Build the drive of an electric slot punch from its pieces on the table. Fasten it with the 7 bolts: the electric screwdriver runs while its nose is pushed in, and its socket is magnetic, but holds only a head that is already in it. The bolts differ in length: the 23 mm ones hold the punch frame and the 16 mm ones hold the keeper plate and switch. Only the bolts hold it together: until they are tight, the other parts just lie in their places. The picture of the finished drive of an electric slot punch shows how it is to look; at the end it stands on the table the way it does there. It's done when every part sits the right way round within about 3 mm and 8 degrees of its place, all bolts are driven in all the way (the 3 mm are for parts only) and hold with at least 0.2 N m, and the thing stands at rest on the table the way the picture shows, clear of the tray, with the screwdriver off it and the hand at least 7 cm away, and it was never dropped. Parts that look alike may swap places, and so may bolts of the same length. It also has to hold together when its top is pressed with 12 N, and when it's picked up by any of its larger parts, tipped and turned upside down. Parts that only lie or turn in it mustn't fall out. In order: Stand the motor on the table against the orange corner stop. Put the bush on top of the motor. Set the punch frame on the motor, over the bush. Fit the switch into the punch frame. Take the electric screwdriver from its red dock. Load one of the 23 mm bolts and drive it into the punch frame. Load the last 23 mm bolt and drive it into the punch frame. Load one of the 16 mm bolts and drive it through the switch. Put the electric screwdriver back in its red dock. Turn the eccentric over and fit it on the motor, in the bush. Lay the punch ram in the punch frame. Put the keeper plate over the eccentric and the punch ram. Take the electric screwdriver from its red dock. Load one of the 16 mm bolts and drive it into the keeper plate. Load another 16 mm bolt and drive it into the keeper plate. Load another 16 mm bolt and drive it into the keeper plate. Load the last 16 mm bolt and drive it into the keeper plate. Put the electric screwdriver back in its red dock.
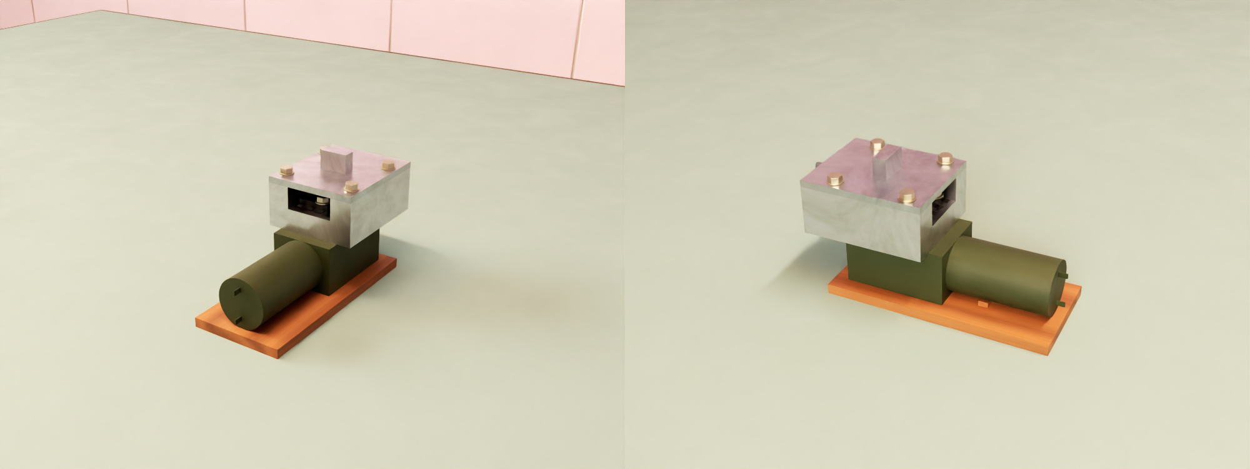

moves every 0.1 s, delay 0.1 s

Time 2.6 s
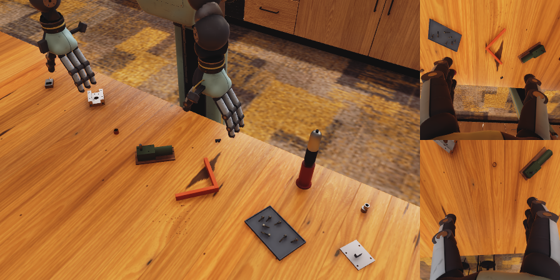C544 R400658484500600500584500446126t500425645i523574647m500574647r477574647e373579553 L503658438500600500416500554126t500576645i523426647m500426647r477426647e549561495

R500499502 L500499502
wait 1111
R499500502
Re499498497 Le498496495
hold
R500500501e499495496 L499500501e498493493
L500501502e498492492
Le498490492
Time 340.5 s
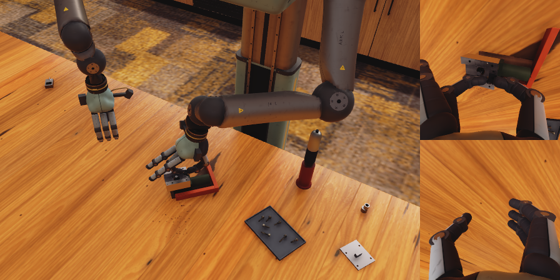C544 R422699474500600499527499404069t500456645i523542647m500542647r477542647e397590533 L483713439476597496592524529011t500515629i523397629m500486630r477397629e575641433

L501504501
L501504503
L500503503
L500502502t500500501
L501502502
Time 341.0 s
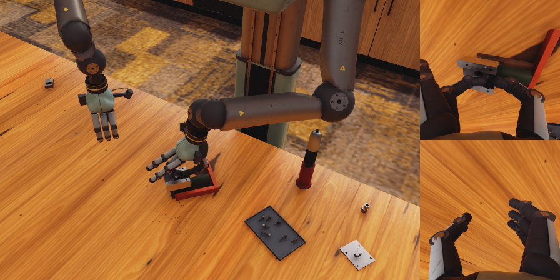C544 R422699474500600499527499404069t500456645i523542647m500542647r477542647e397590533 L483716440476597496592524529011t500515629i523397629m500486630r477397629e576642434

hold
L501501501
L501501500
L501502501t500500499
hold
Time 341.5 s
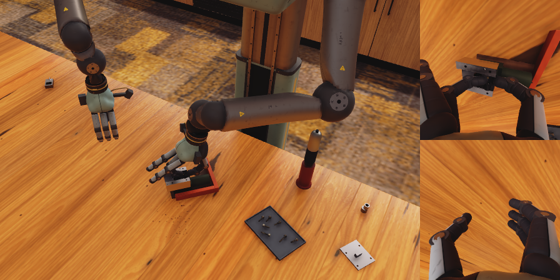C544 R422699474500600499527499404069t500456645i523542647m500542647r477542647e397590533 L483717440476597496592524529011t500515629i523397629m500486630r477397629e576642434

hold
L501500500
hold
hold
hold
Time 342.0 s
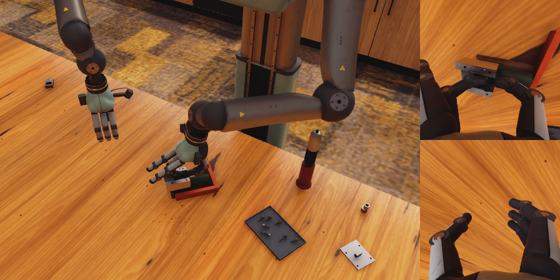C544 R422699474500600499527499404069t500456645i523542647m500542647r477542647e397590533 L483717441476597496592525529011t500515629i523397629m500487630r477397629e576642434

hold
hold
hold
Lm500500501
hold
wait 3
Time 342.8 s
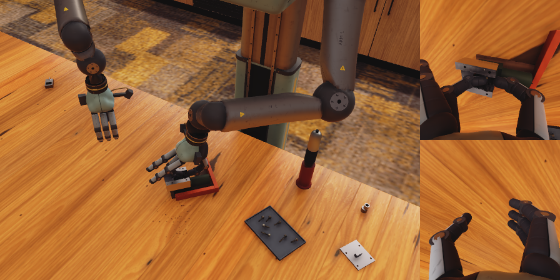C544 R422699474500600499527499404069t500456645i523542647m500542647r477542647e397590533 L483717441476597496592525529011t500515629i523397629m500487631r477397629e576642434

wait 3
Lm500499500
hold
hold
Lm500499501
hold
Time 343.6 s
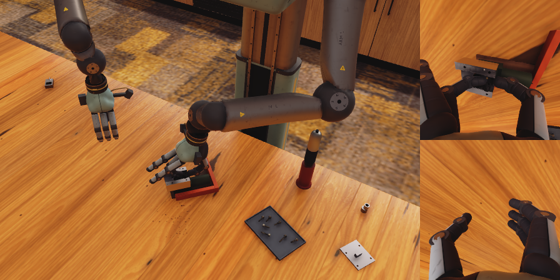C544 R422699474500600499527499404069t500456645i523542647m500542647r477542647e397590533 L483717441476597496592525529011t500515629i523397629m500486630r477397629e576642434

hold
hold
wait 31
Lm500500501
hold
hold
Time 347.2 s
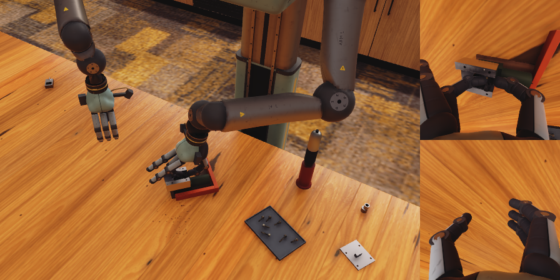C544 R422699474500600499527499404069t500456645i523542647m500542647r477542647e397590533 L483717441476597496592525529011t500515629i523397629m500487631r477397629e576642434

Lm500499501
hold
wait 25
Lm500498500
hold
L502500501
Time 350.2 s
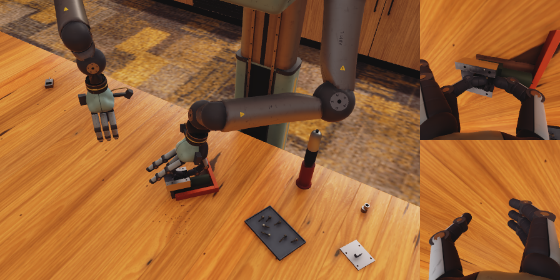C544 R422699474500600499527499404069t500456645i523542647m500542647r477542647e397590533 L483717441476597496592525529011t500515629i523397629m500486630r477397629e576642434

Lt500503500m500496501
L502500501t500504500m500495501
L502499501m500495501
Lm500495501
hold
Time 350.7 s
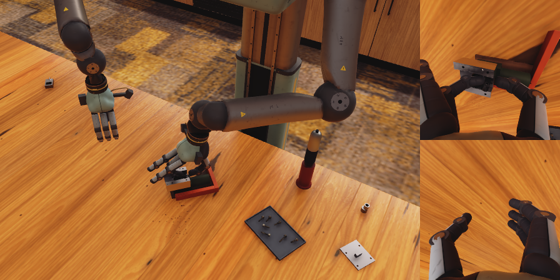C544 R422699474500600499527499404069t500456645i523542647m500542647r477542647e397590533 L484717441476597496592525529020t500519629i523397629m500481631r477397629e577642434

Lm500499500
L501499500
L501498500
L501495500t500501500
L501491500m500501500
L501488500t500502501m500499500
L501486500
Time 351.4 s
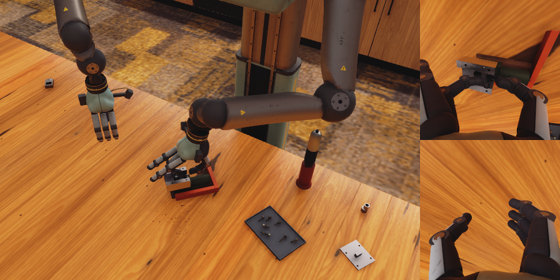C544 R422699474500600499527499404069t500456645i523542647m500542647r477542647e397590533 L484714441476597496592525529021t500519629i523397629m500481631r477397629e576642434

L501487501t500502501
L501490501t500502500
L500493500
hold
hold
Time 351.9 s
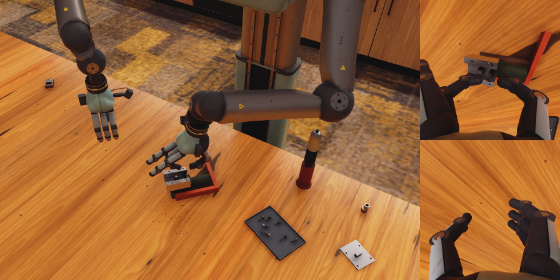C544 R422699474500600499527499404069t500456645i523542647m500542647r477542647e397590533 L483709441476597496592525529024t500522629i523397629m500480631r477397629e575641433

hold
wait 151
B498506500
B494516500
B489528500
B485539500
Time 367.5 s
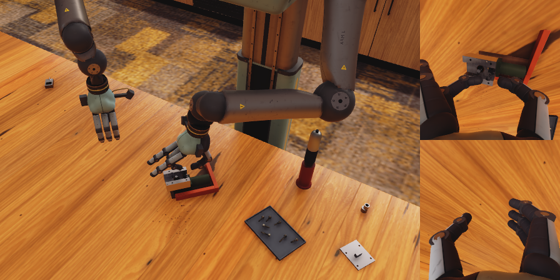C544 R425699473500600499527499404069t500456645i523542647m500542647r477542647e404590531 L487710440476597496593524529024t500522629i523397629m500480631r477397629e582641432

B482549500
L504499500 B480554500
B479557500
B479559500
B480556500
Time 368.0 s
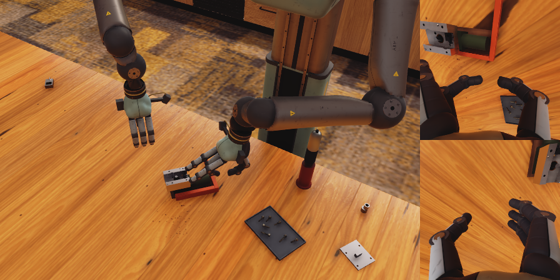C544 R456698466500600499527499404069t500456645i523542647m500542647r477542647e434590525 L518709433476597496592525529024t500522629i523397629m500480631r477397629e612641425

B481552500
B483544500
B487535500
B491524500
B496511500
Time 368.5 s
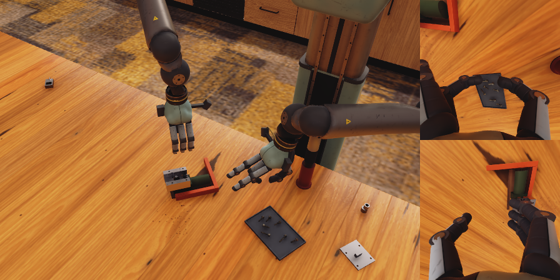C544 R482698460499600499527500404069t500456645i523542647m500542647r477542647e457590519 L544709427475597496592525529024t500522629i523397629m500480631r477397629e635641420

hold
hold
hold
hold
hold
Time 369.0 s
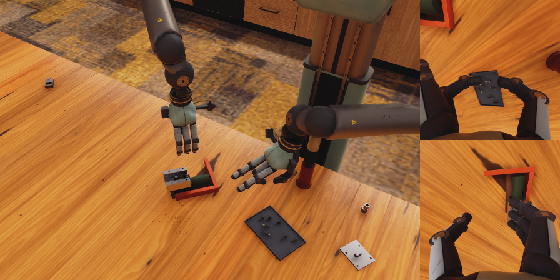C544 R482699460500600499527499404069t500456645i523542647m500542647r477542647e458590519 L544710427476597496593524529024t500522629i523397629m500480631r477397629e636641419

hold
hold
hold
hold
hold
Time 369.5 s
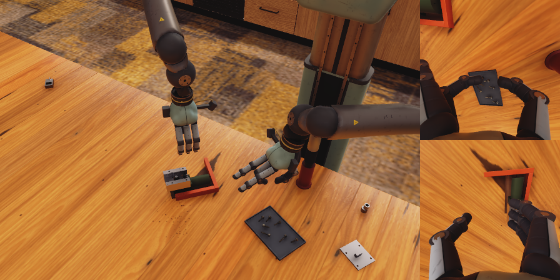C544 R483699460500600499527499404069t500456645i523542647m500542647r477542647e458590519 L544710427476597496592524529024t500522629i523397629m500480631r477397629e636641419

hold
hold
hold
hold
hold
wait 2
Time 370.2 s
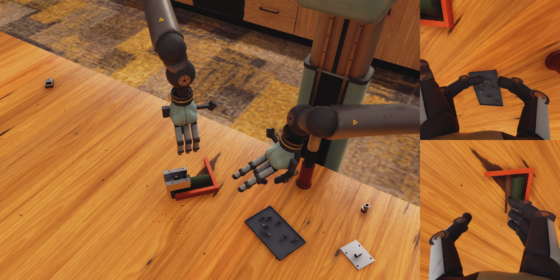C544 R483699460500600499527499404069t500456645i523542647m500542647r477542647e458590519 L544709427476597496592524529024t500522629i523397629m500480631r477397629e636641419

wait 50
R502498500
R504495500500499500500 L502500497500503500500
R507490500 L503502494499507499500t500499500m500501500
R513482499500497500500 L503504488499512498500
R518475497500496500500t500501500m500499500 L504505483499517497500
R524469496500495500500 L506507478498522496500t500497499i500501501m500504498r500501501
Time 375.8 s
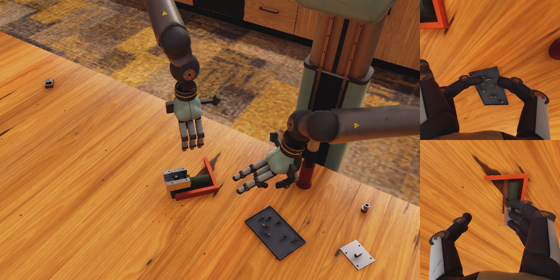C544 R488691459500600499531499405069t500456645i523542647m500542647r477542647e458587518 L545711422478598498597522512023t500521629i523397629m500481631r477397629e635638416

R529465495500494500500e501483484 L507508474498526496500t500496498i500504504m500507497r500506505
R532463494501493500500e503474476 L507509471498528496500t500494497i500506505m500509496
R533464495501492500500t500501500i500499500r500499500e506468472 L508509471498528495500t500496499i500507506m500504499r500506505
R536467495500492500500e509465469 L507509472498528495500t500496499i500506505m500505499r500506505
R539471496500491500500e513467467 L506509473498528495500t500501502i500495496m500495503r500495496e482483490
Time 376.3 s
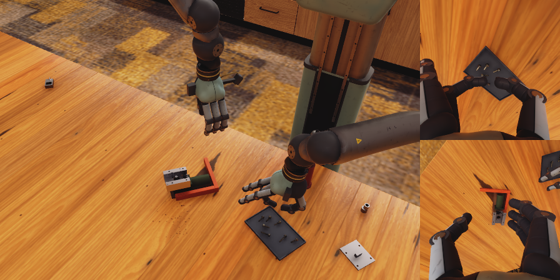C544 R505673456500600499544499410067t500457645i523542647m500542647r477542647e460572507 L549717407488599504591513461010t500516627i523404635m500488628r477404634e630630409

R542475497501490500500e516474466 L506509475497526496500i500495495m500495503
R544478497501490500500e520475464 L507510478498524496500i500496496e485492493
R546479495500490500500t500504500i500498500m500498500r500498500 L510505479498518497500i500496496
R546482494500490500500t500501500i500499500m500499500r500499500e525484464 L515501480498512498500i500496496
R547484494501490499500t500504500i500498500m500498500r500498500e528485464 L523497481499507499500i500496497
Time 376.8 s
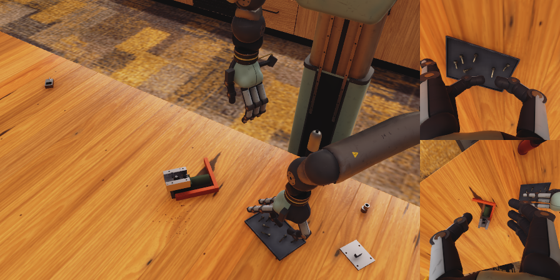C544 R528661454499600499560500420065t500458645i523541647m500541647r477541647e471560487 L554721394496600504570505429016t500517629i523403634m500484631r477398630e625625405

R547484493501489499500t500499500i500499500m500499500r500499500e534477465 L528489479500503500500i500496496
R548488492500489500500 L535486476500501500500
R546496493500490500500t500499500 L540486475i500497497
R546504493500489499500e536503469 L542487474
R543512494500490499500 L541492475
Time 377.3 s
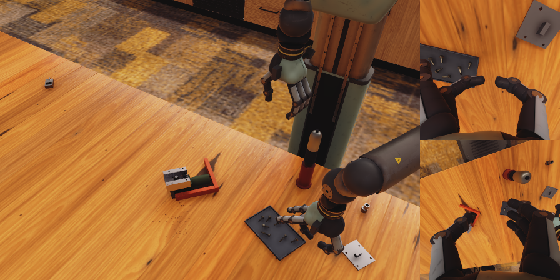C544 R554657450500600500575500434064t500458645i523540647m500540647r477540647e491554469 L573715381496600504568505427016t500518629i523398630m500484631r477398630e642619400

R540518495500491500500 L541497475
R536521496500492500500 L539500476
R528519497499493499500 L533503480
R519515498499495499500 L525505485
R509510500 L516504491
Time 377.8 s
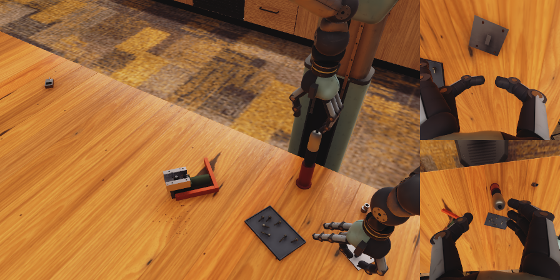C544 R572667447500600500584500445064t500458645i523540647m500540647r477540647e508562458 L593716368496600504568506427016t500518629i523398629m500484631r477398630e654616399

R504506501500499500500 L510503495
R501502501
hold
L500499501
hold
hold
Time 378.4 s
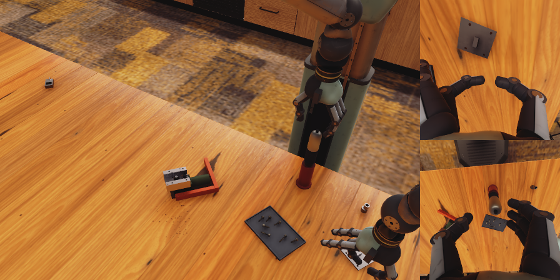C544 R573669446500600501584500446064t500458645i523540647m500540647r477540647e509563457 L595717367496600504568505427016t500518629i523398629m500484631r477398630e655615399

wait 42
R500500502
R499504501
R499508501499500499500
R499513500
R499519499
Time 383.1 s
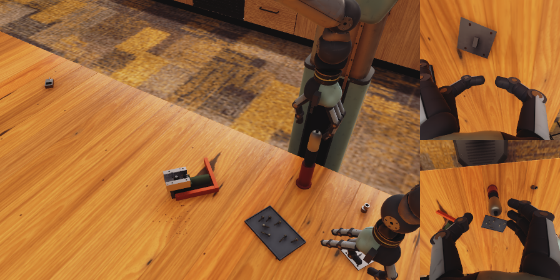C544 R572673446501600500584499446064t500458645i523540647m500540647r477540647e509566457 L595717367496600504568505427016t500518629i523398629m500484631r477398630e655615399

R499523499t500504500i500498500m500498500r500498500e503514498
R499526500500500499500t500508500i500496500m500496500r500496500
R500527500t500514498i500493499m500493499r500493499
R501527501t500513498i500492499m500492499r500492499
R501527502t500498500i500499500m500499500r500499500
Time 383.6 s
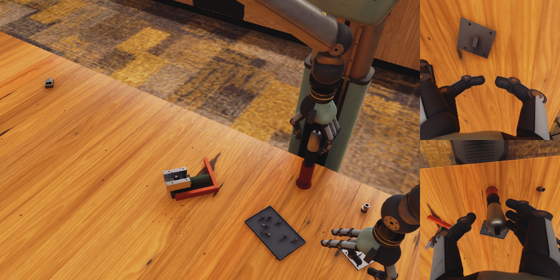C544 R572687445501600501584499446048t500469644i523534646m500534646r477534646e510576456 L595717367496600504568505427016t500518629i523398629m500484631r477398630e656616399

R501524501499500500500
R501518501e505510499
R500510502
R500504502
hold
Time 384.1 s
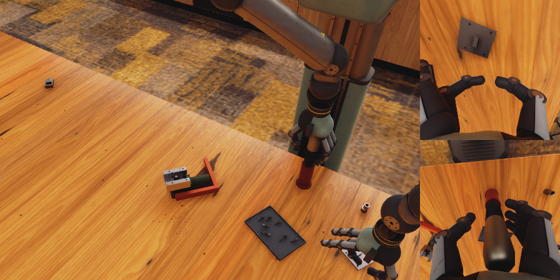C544 R573696445501600500584499446055t500463645i523535646m500536646r477535647e512581455 L595717367496600504568505427016t500518629i523398629m500484631r477398630e655616399

hold
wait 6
R499501501
R499503501
R500504501
R501504501
